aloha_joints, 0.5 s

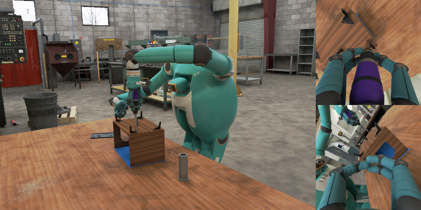R joints 14 57 -17 96 -39 62 -131, 402 -204 936, 16 98 -11, 61 -19 -77, 0, tips 0 -4 128, 12 4 129, -12 5 129. L joints 103 55 -82 84 -76 87 91, 517 166 1043, 1 -1 -100, 77 64 0, 21, tips 0 19 144, 12 -20 146, -12 -18 146. Torso joints 485. Base. Camera 1099 1338 1319, -51 -84 -20, -85 52 -3
[1.793, 0.952, -1.437, 1.471, -1.321, 1.526, 1.580, 0.17, 0.000, 0.019, 0.144, 0.012, -0.020, 0.146, -0.012, -0.018, 0.146, 0.249, 0.992, -0.292, 1.677, -0.675, 1.078, -2.284, 0.00, 0.000, -0.004, 0.128, 0.012, 0.004, 0.129, -0.012, 0.005, 0.129, 0.485, 0.000, 0.000, 0.000]

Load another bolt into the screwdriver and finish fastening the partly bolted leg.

[1.784, 0.953, -1.440, 1.478, -1.328, 1.513, 1.582, 0.05, 0.000, -0.010, 0.129, 0.012, 0.006, 0.135, -0.012, 0.003, 0.137, 0.219, 0.929, -0.273, 1.672, -0.618, 1.090, -2.301, 0.00, 0.000, -0.002, 0.126, 0.012, 0.001, 0.129, -0.012, 0.002, 0.128, 0.485, 0.000, 0.000, 0.000]
